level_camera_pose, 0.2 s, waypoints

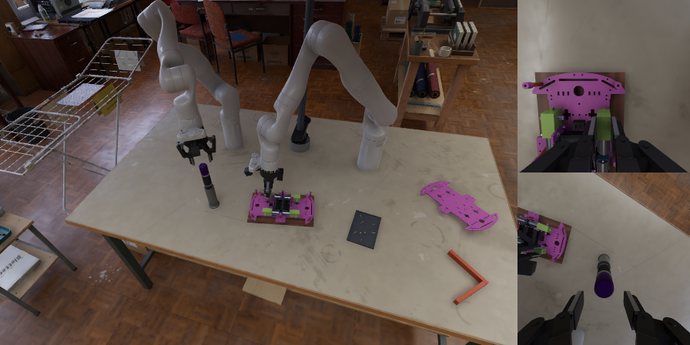R -266 693 807, 0 100 0, -98 0 -20, 55. L -31 889 809, -9 100 1, 14 0 99, 18. Camera 1712, -6 69 72, 100 8 0
R434673452500600500402500480055 L492722452491600501514500599018

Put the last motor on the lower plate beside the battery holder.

L493723452491600501514500599009
